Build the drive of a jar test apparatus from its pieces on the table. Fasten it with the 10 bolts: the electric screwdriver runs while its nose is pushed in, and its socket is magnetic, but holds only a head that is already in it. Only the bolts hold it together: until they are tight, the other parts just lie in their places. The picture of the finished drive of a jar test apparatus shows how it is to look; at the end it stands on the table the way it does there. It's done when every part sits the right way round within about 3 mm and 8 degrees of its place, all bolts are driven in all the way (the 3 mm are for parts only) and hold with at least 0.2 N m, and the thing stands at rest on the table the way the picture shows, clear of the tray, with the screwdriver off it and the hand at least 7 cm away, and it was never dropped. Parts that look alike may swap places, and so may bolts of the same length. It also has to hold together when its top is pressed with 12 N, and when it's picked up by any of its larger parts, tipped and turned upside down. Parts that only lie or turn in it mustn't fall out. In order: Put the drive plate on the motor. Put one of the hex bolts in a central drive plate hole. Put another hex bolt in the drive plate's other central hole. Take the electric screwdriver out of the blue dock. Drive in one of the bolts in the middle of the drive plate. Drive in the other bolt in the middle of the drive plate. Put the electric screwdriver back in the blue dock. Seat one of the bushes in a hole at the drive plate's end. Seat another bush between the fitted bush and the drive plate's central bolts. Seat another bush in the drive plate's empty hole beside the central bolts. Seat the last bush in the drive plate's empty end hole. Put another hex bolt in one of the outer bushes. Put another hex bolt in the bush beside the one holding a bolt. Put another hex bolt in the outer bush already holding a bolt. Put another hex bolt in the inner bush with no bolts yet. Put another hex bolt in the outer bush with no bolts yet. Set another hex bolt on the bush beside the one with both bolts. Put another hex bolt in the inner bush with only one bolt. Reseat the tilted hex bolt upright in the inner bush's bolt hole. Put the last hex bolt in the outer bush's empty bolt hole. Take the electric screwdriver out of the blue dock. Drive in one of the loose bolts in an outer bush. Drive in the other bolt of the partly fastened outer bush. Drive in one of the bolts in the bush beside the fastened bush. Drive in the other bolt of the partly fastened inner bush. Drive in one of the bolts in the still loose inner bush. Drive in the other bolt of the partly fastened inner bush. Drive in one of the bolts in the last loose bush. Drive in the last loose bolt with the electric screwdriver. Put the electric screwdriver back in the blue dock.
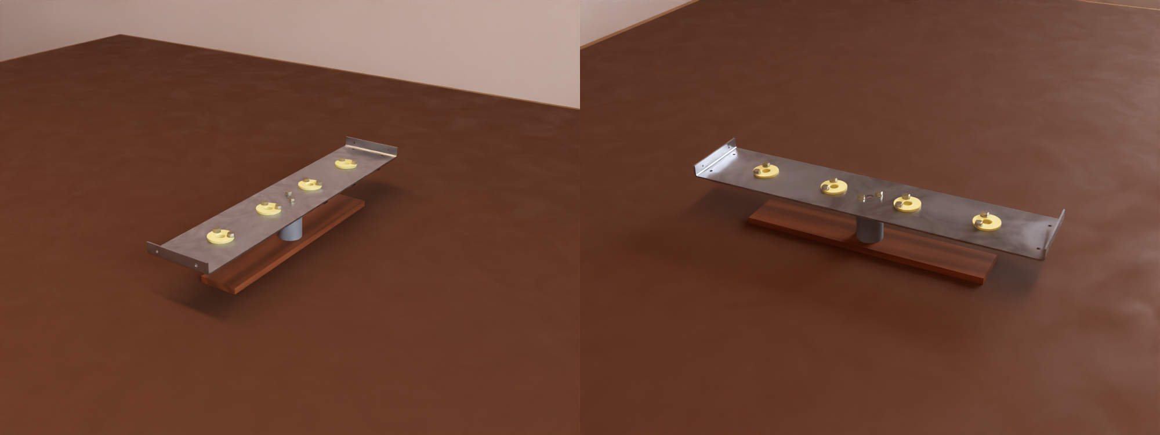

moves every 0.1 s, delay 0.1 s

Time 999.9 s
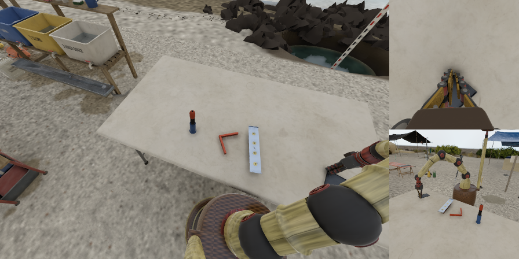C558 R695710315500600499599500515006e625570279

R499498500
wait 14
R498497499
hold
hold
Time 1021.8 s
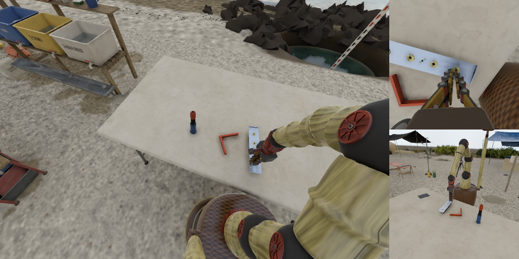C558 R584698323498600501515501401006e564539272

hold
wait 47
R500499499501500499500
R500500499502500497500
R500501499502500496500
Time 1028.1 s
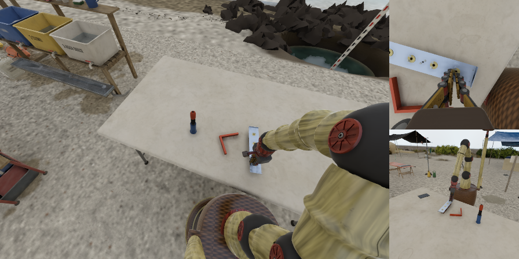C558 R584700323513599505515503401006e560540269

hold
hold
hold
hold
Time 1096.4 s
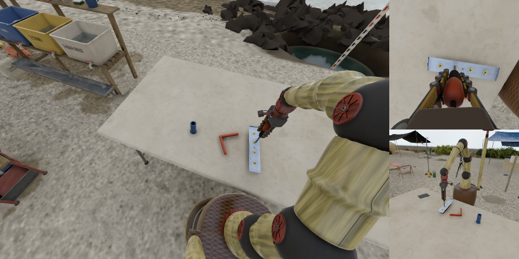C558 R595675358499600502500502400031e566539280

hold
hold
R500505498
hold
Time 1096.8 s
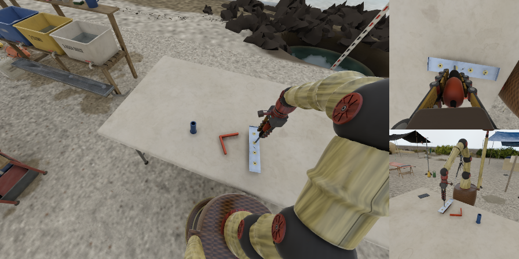C558 R595675358499600502500502400031e566539280

R500506498
hold
hold
hold
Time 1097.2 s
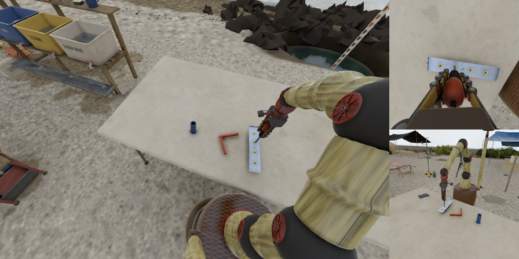C558 R595675358499600502500502400031e567539281

hold
hold
hold
hold
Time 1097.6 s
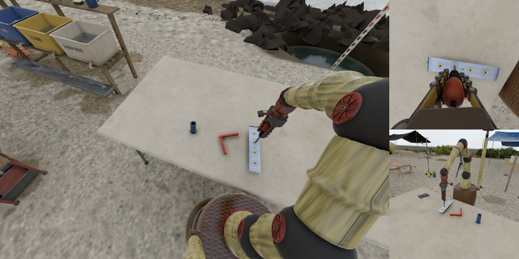C558 R595675358499600502500502400031e567539281

hold
hold
hold
hold
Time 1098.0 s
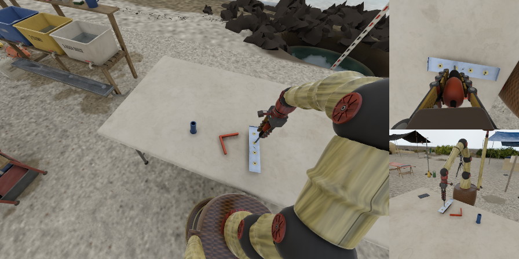C558 R595675358499600502501502400031e567539281

hold
hold
hold
hold
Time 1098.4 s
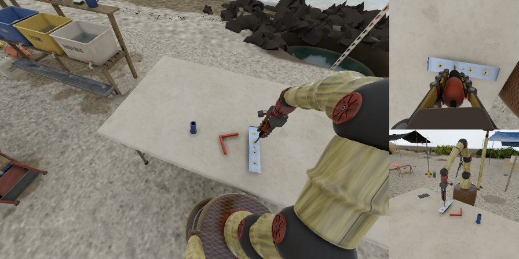C558 R595675358499600502500502400031e567539281

hold
hold
hold
hold
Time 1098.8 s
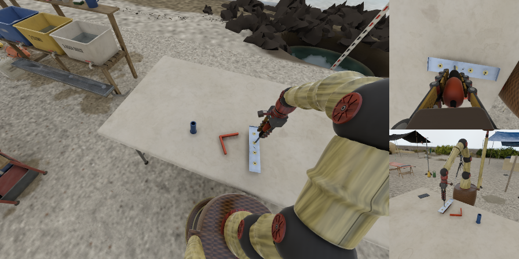C558 R595675358499600502500502400031e566539280

hold
hold
hold
hold
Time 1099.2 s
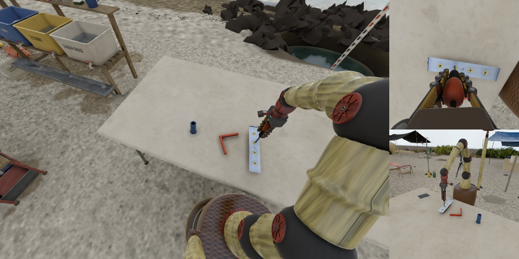C558 R595675358499600502500502400031e566539280

hold
hold
hold
hold
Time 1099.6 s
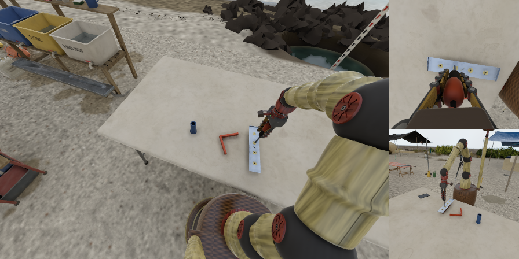C558 R595675358499600502500502400031e566539280

hold
hold
hold
hold
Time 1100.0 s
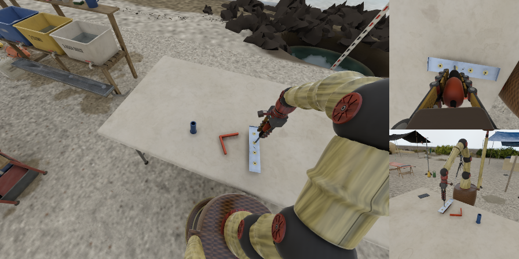C558 R595675358499600502500502400031e566539280

R500504498
R500499498
R500495500499500500500
R501496506494500501500
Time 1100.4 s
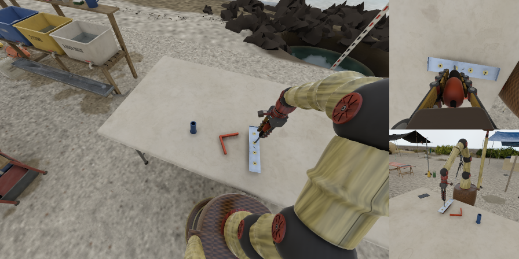C558 R595675358499600502500502400031e566539280

R502499512489500502500
R503500517486500502500
R503500518486500503500
R503501518487500503500
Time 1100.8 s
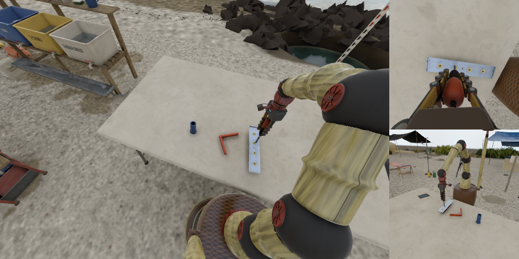C558 R595675362496599485501485401031e569544291

R503501516487500503500
R503502515487500502500
R503501513488500502500
R502497510491500502500
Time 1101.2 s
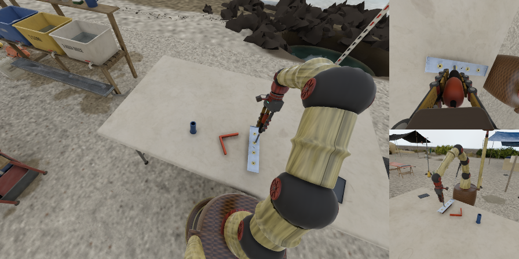C558 R596676368492593464502464407031e573556308

R501494505494500501500
R500495501497500500500
hold
hold
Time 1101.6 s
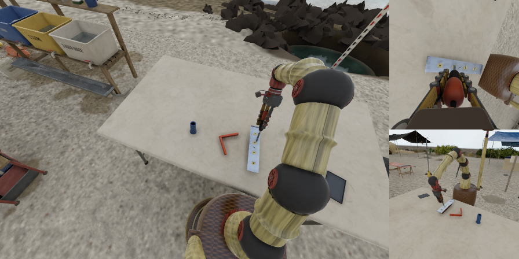C558 R597676371491588454503454411031e575562315

hold
hold
hold
hold
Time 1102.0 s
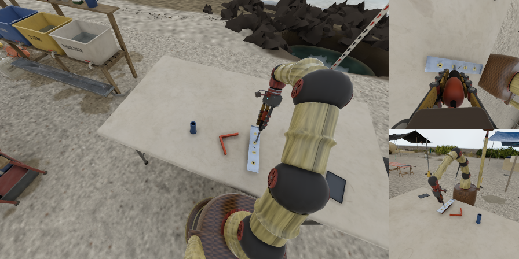C558 R597676371491588454503454411031e575562315

hold
hold
hold
hold
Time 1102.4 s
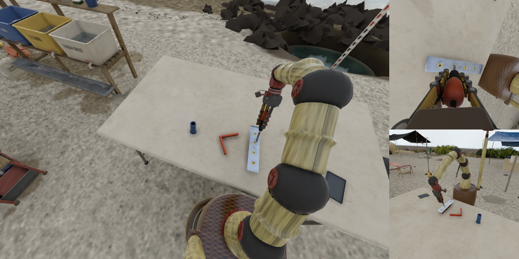C558 R597676371491588454503454411031e575562315

hold
hold
hold
hold
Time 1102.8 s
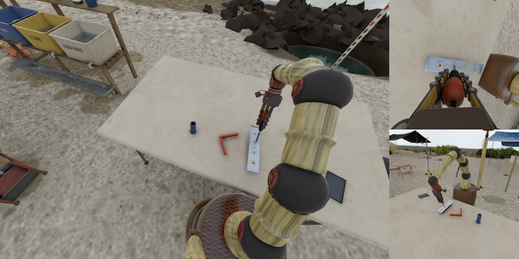C558 R597676371491588454503454411031e575562315

hold
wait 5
R500495498501499501500
R500492496504497501500
R499490493508495501500
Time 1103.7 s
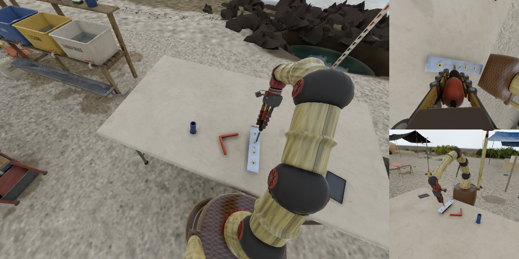C558 R597675371491589455504455411031e575562314

R498491489511492502500
R498492488512491502500
R498493488512490501500
R497494489512490501500
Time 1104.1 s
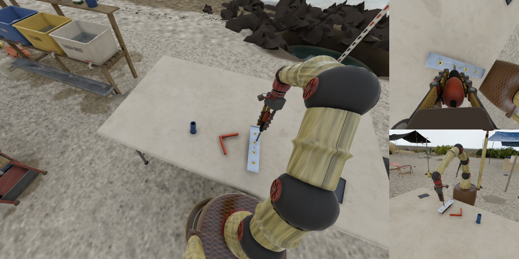C558 R596672367493595469515470406031e573553305

R497494489513490501500
R497493489513489500500
R497493488512489500500
R497494489511490499500
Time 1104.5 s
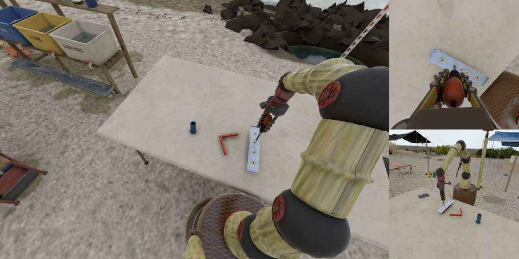C558 R595671363496599487531489406031e569544291

R497495490511491499500
R498497493508493499500
R499501494505495500500
R500502497
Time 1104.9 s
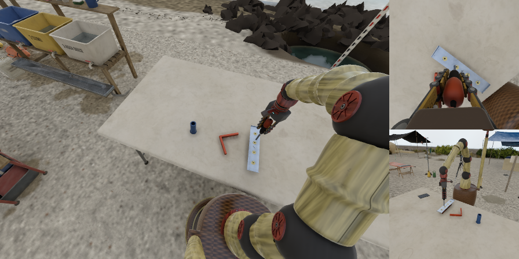C558 R594670360498600500542501409031e566539281

hold
hold
hold
hold
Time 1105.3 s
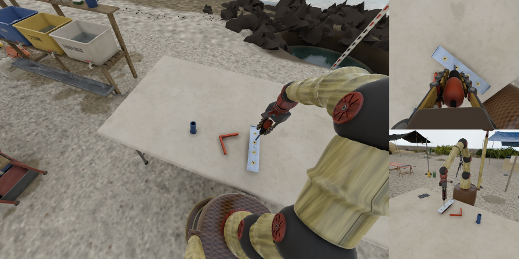C558 R594671360498600501543502410031e566539279

R500498499
hold
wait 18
R498498498
R495498495501500499500
